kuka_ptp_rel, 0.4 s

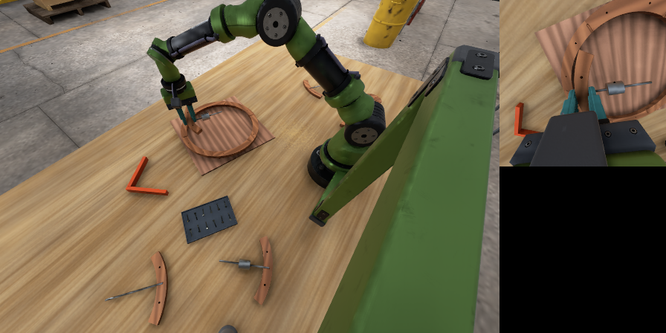R joints -18 47 4 67 -27 80 27, 504 182 88, -2 -2 -100, -45 -89 3, 23. Camera 23 444 534, 34 -44 -83, -79 -61 0

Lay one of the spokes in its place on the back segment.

PTP_REL {A1 -4.21, A2 5.86, A3 -0.21, A4 -8.82, A5 -1.11, A6 2.88, A7 2.27}
GRIP(0.0)
